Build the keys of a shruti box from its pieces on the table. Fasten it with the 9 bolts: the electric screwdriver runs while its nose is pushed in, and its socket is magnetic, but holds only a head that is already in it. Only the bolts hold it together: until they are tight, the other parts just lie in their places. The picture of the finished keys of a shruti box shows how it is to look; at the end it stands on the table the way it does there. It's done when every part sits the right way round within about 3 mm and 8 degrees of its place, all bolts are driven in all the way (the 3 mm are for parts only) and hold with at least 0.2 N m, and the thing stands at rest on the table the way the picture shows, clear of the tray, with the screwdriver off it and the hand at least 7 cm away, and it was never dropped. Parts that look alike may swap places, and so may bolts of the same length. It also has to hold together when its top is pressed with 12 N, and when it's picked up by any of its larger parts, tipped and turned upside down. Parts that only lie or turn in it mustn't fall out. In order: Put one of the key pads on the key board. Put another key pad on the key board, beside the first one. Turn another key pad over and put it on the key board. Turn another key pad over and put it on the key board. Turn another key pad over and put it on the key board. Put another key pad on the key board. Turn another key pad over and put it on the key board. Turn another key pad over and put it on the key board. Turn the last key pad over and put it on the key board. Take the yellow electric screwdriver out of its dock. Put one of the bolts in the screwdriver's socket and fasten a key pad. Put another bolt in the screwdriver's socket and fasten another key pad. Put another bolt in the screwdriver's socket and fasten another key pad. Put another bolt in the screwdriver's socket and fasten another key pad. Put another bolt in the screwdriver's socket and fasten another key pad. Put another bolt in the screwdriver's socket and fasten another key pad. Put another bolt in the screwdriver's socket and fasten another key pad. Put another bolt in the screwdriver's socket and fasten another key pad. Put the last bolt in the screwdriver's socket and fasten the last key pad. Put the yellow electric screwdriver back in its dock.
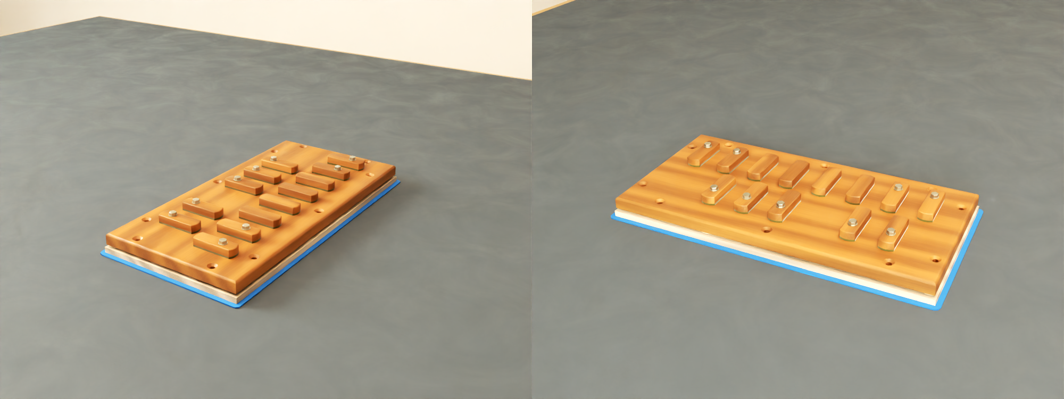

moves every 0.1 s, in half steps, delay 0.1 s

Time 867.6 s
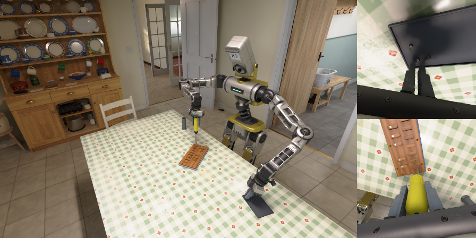C528 R526680561499600499411500545032e508624630 L587729438463593507484501401007e663650470

R500500500 L500506500
L498504499
hold
L500502500
R500498500 L500504500
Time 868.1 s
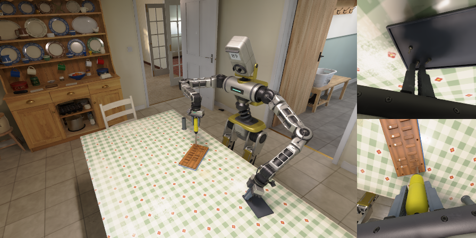C528 R526680561499600499411500545032e508624630 L586731438463593507483501401007e662651470

R500500500
L500504500
R500500500
L502504501
R500502500
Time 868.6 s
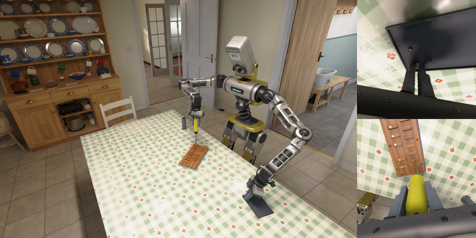C528 R526680561499600499411500545032e508624630 L586732438463593507483501401007e662652470

R500504500
hold
L500504500500500500493
hold
R500504500
hold
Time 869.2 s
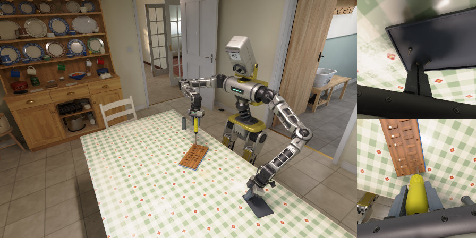C528 R526680561499600499411500545032e508624630 L586732438463592507484501401001e662652470

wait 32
R500500500
R498492499
R498492499
R500494500
hold
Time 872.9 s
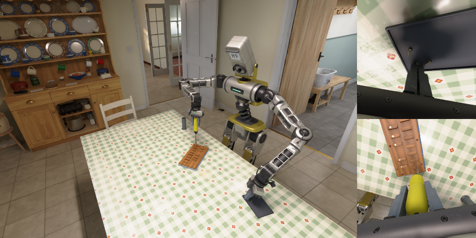C528 R525680561499600499411500545032e508624630 L586732438463593507484501401001e662652470

R500500500
hold
hold
R500500500
hold
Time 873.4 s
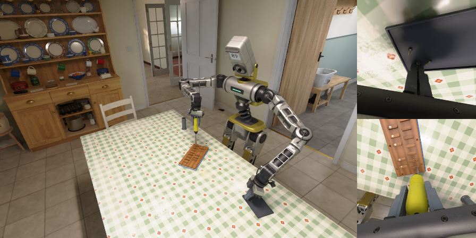C528 R526680561499600499411500545032e508624631 L586732438463592507483501401001e662652470

R502500501
R502500499
hold
R501500498
hold
R498500499
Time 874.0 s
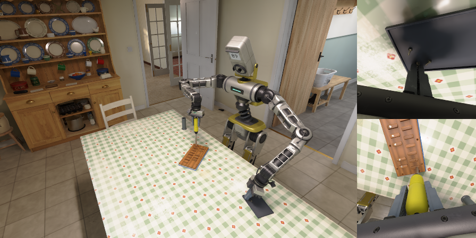C528 R526680561499600499411500545032e508624631 L586732438463592507484501401001e662652470

R498502499
hold
R500500500
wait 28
R500500500 L500500500
R502502499 L500484500
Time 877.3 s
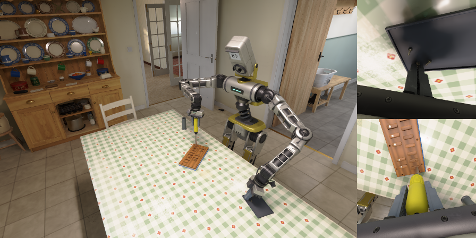C528 R526681561499600499411500545032e508624631 L586732438463592507484501401001e662652470

R502506499 L496468505498506501500
R502508501 L485464525492528506500
R501510502 L474472549488550511500
R500510500 L469482564483566516500
R500512500 L470488570478576519500
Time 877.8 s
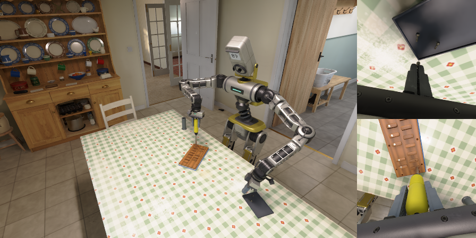C528 R526683561499600499411499545032e508625630 L583725445460591511459492409001e664648469

R500512500 L467492574477580523500
R500512500 L464492575476580526500
R500512500 L462492576473578528500
L462490576471576529500
L464488577470576531500
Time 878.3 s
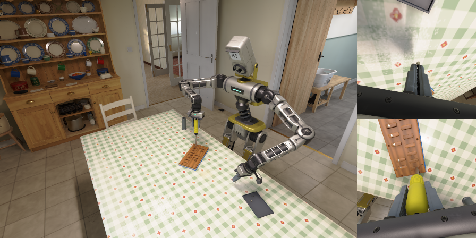C528 R526683561499600500411499545032e508626630 L573722465451584523415461464001e665650471

R499510502 L466488578470576533500
L464488575467572536500
L461490572466570538500
R498510499 L461492572466570540500
L463492573463568542500
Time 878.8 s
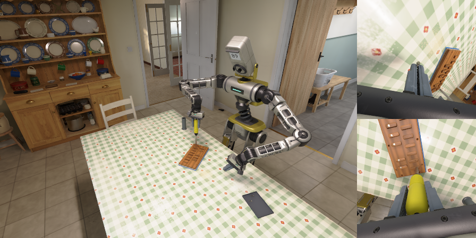C528 R526684561499600500411499545032e508626630 L563719486444576535433435536001e663655472

L466492576463566543500
R499510502498500499500 L466488576462564545500
L467486574462562545500e480524505
Re499500502 L463484573459560549500
L461484572459558551500
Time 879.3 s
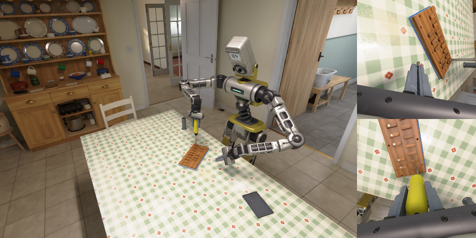C528 R526684561499600500410500544032e508626630 L553716506439565545498442581001e658663475

R500510500 L458486573459556551500
L460488574458554553500
L464490569461548551500
R500510500 L475492553470536541500
L483496537480524528500
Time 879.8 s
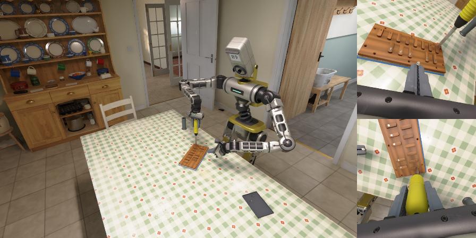C528 R526684561500600500410500544032e508625630 L544713524435554553554484583001e650671479

R500510500 L493498519490512514500
hold
R500510500
hold
R500510500
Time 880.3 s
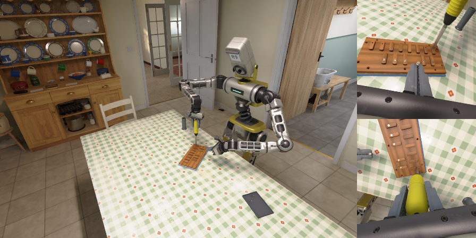C528 R526684561500600500410500545032e508625630 L542712529434551555564499577001e648673481

hold
R502510501
hold
hold
R500510500
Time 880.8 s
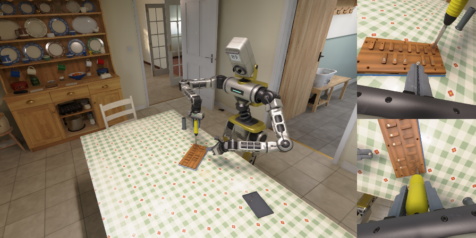C528 R526684561499600500410499545032e508626630 L542712529434551555564499577001e648673481

hold
hold
R500510500
hold
hold
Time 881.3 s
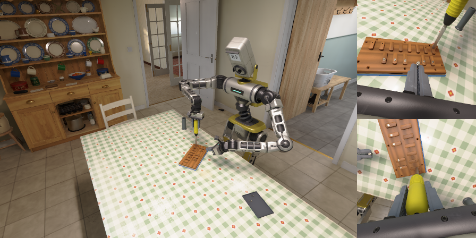C528 R526685561499600500410500545032e508626630 L542712529434551555564499577001e648673481

hold
hold
hold
hold
hold
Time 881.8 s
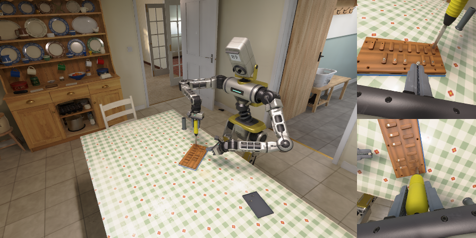C528 R526685561499600500410500544032e508626630 L542712529434551555564499577001e648673481

hold
hold
hold
hold
hold
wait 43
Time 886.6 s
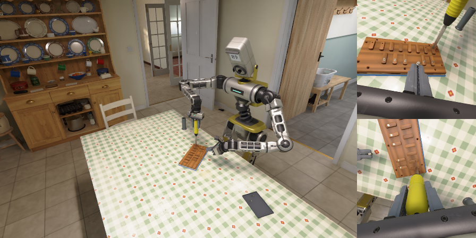C528 R526685561499600500410500545032e508626630 L542712529434551555564499577001e648673481

hold
hold
hold
hold
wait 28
R500504500
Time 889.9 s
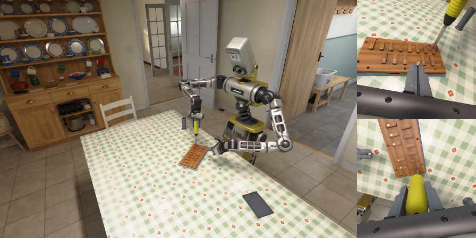C528 R526685561499600500410500545032e508626630 L542712529434551555564499577001e648673481

R500496500
R500486500
R500474500
R504456493
R509446484 L500500500
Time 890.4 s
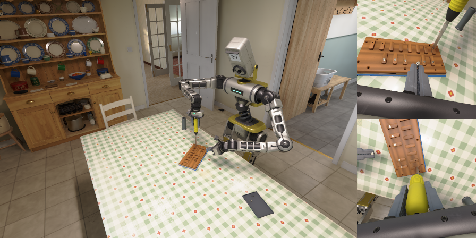C528 R526681561500600499411500545032e508624631 L542712529434551555564499577001e648673481

R518446466
R528450444
R539452428
R542452425
R542452427
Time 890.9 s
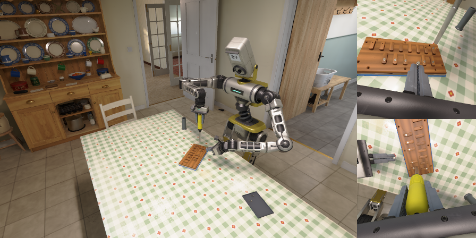C528 R533667547500600499410500544032e509618617 L542712529434551555564499577001e648673481

R541454429
R536464438
R526480453
R515498471
R506516485
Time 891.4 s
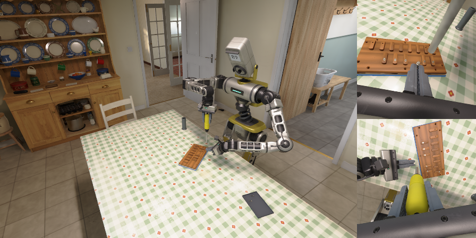C528 R542659531500600500410500545032e515613598 L542712529434551555564499577001e647673481

R502520494
hold
hold
hold
hold
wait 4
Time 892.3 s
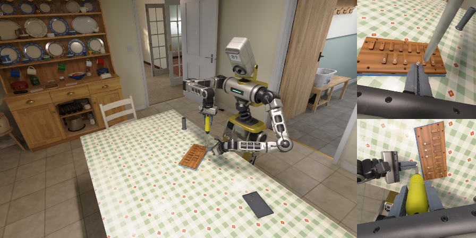C528 R542662530500600499410500545032e516614597 L542712529434551555564499577001e648673481

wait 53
R498502499500508500500
R495508495500518500500
R492512491500524500500
R494512492500524500500
R495508495500518500500
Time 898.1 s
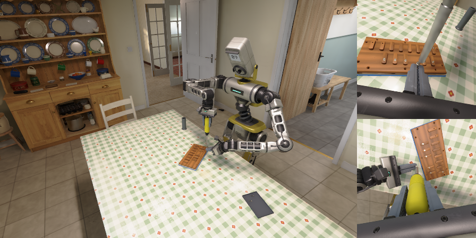C528 R541664529500600499417500556032e516615596 L542712529434551555564499577001e648673481

R499504496 L500498500
R501502498
R500502500
R498500501500504500500
R496500499500510500500
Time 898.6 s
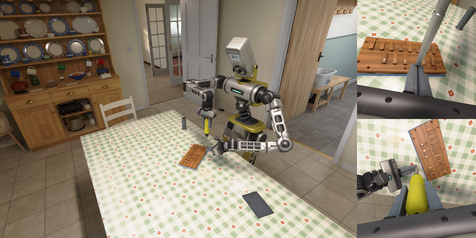C528 R541665528500600499421500561032e516616595 L542712529435552555564499577001e647673481

R498498499500514500500
R502498499499516502500
R504498499498516501500
R504498501498514499500
R501498502498514499500
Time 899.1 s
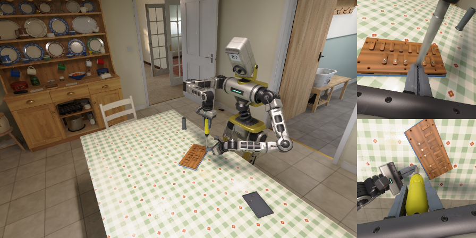C528 R541665528499600500430500571032e516615595 L542712529434551555564499577001e647673481

R499498504498514499500
R498496501498514499500
R496496501500514500500
R499498498500498500500
R501498498500476500500
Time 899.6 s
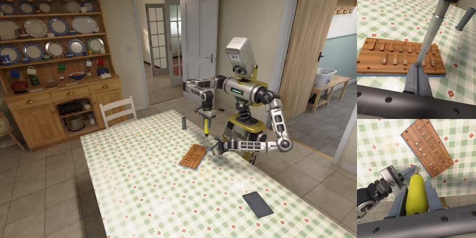C528 R541665529500600499439501579032e516615596 L541712529434551555564499577001e648673481

R503498497499460502500
R503498497499456502500
R502498499500472500500
R500500500498496499500
R499502502498506499500
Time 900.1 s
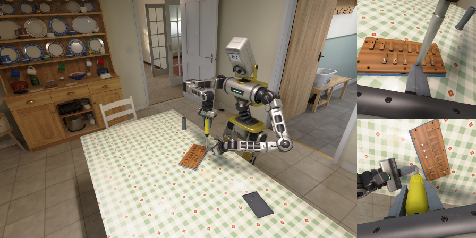C528 R541665528499600499419500559032e516616595 L542712529435552556564499577000e647673481

hold
L499498502499500502500
hold
hold
hold
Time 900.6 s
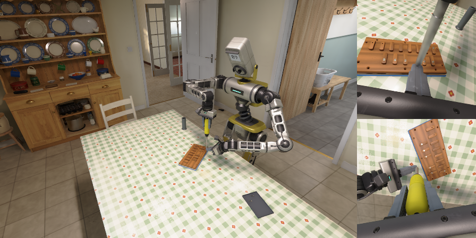C528 R541666528500600499421500561032e516616596 L542712529434551555564499577000e648673481

L500498500
hold
hold
hold
hold
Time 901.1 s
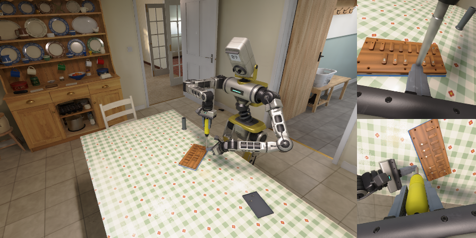C528 R541666528500600499421500561032e516616596 L542712529434551555564499577000e647673481

hold
hold
hold
hold
hold
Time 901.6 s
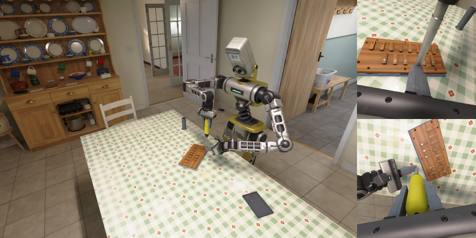C528 R541666528499600499421500561032e516616596 L542712529434551555564499577000e648673481

hold
hold
hold
hold
hold
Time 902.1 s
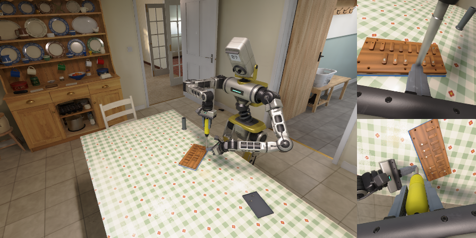C528 R541666528499600499421500561032e516616596 L542712529434551555564499577000e648673481

hold
hold
hold
hold
hold
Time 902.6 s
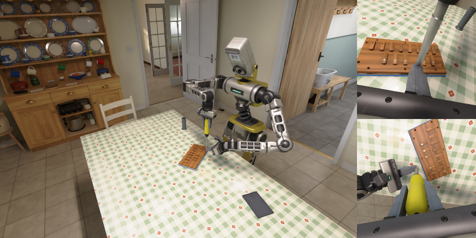C528 R541666528500600499421500561032e516616596 L542712529434551555564499577000e648673481

hold
hold
hold
hold
hold
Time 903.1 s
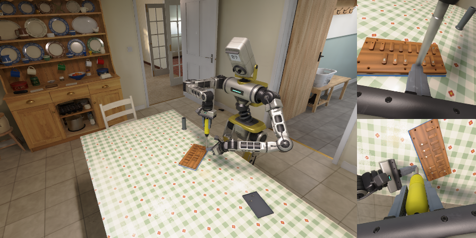C528 R541666528500600499421500561032e516616596 L542712529434551555564499577000e647673481

hold
hold
hold
hold
hold
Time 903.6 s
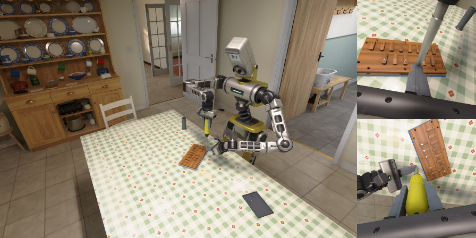C528 R541666528500600499421500561032e516616596 L542712529434551555564499577000e648673481

hold
hold
hold
hold
hold
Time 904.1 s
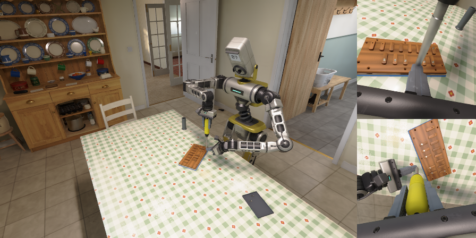C528 R541666528499600499421500561032e516616596 L542712529434551555564499577000e648673481

hold
hold
hold
L500500500500500500515
hold
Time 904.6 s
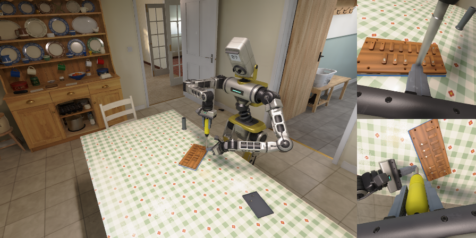C528 R541666528499600499420500561032e516616596 L542712529434551555564499577000e648673481

hold
hold
L502500499
L511492491501500498500
R499498502 L521486477504496495500
R492500512 L531490457516482480500
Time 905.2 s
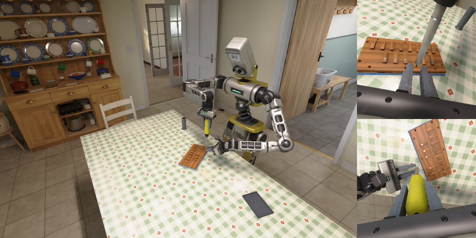C528 R541666528499600499421500561032e516616596 L543711527435552555564498577015e648672480

R484506527 L535500437529468463500
R468514547 L537504427539456451500
R455520564 L541508422542450446500
R447522570 L539508422542446446500
R448522566502500499500 L536508423540442447500
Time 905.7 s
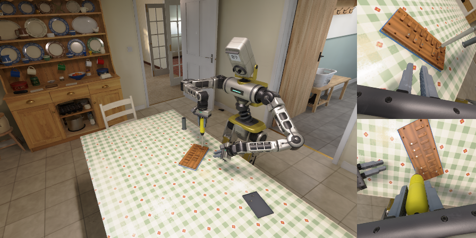C528 R533670540499600498421501561032e511618606 L553711509438561549523454586015e657664475

R451524563e486506571 L535506421539440449500
R456524558 L534506418539438449500
R470524541 L536508419539436451500
R486524521 L538510417538434455500
R496512505 L541508414535432456500
